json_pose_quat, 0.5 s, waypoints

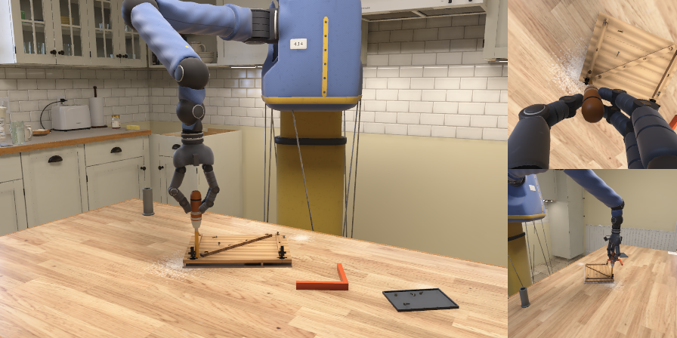R 826 -307 183, -3 2 -100, -39 92 3, 18, tips 0 -24 175, 15 18 177, -15 14 176. Base. Camera 2032 17 523, -97 -13 -19, -13 99 0
{"arm": {"position": [0.826, -0.307, 0.183], "rotation": [0.015, 0.201, -0.979, -0.014], "gripper": 0.018, "thumb": [0.000, -0.024, 0.175], "index": [0.015, 0.018, 0.177], "middle": [-0.015, 0.014, 0.176]}, "base": [0.000, 0.000, 0.000]}

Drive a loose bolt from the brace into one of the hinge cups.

{"arm": {"position": [0.826, -0.307, 0.179], "gripper": 0.003, "thumb": [0.000, -0.004, 0.166], "index": [0.015, -0.002, 0.168], "middle": [-0.015, 0.004, 0.172]}}
